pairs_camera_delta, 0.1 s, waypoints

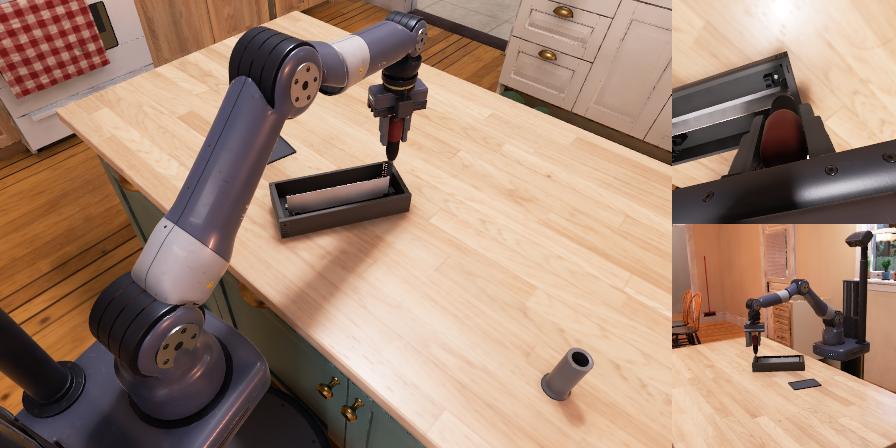R 125 -188 969, 1 68 73, 96 -21 18, 34. Base. Camera 748, 0 -68 -74

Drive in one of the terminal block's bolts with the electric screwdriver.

position x=+0 y=+4 z=+3 rotation rx=+0.4 ry=+0.0 rz=+0.3 grip=-34 | base forward=+0 left=+0 turn_left=+0.0
